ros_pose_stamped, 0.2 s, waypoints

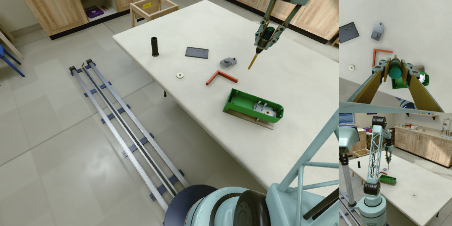R 692 -161 270, 3 1 -100, -59 -81 -2, 33. Base. Head 2 57. Camera 51 213 664, 55 2 -84, 4 -100 0
pose: {position: {x: 0.6915, y: -0.1610, z: 0.2705}, orientation: {x: -0.950, y: 0.310, z: -0.012, w: 0.007}}
gripper: {position: 0.0327}
base: {forward: 0.0000, left: 0.0000, turn_left: 0.000}
head: {pan: 0.043, tilt: 0.989}

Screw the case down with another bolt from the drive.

pose: {position: {x: 0.6405, y: -0.1642, z: 0.2824}, orientation: {x: -0.951, y: 0.310, z: -0.001, w: 0.004}}
gripper: {position: 0.0002}
